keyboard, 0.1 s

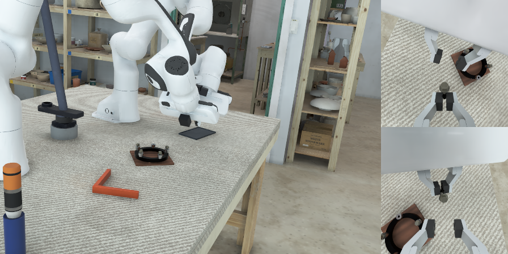R 40 380 1323, 23 76 61, 93 0 -36, 28. L 56 381 1383, -22 81 -55, -98 -19 12, 5. Camera 528, 3 29 96, 100 -9 0

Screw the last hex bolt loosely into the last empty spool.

R> z3 L> a1 f6 s7 k2 e4 l2
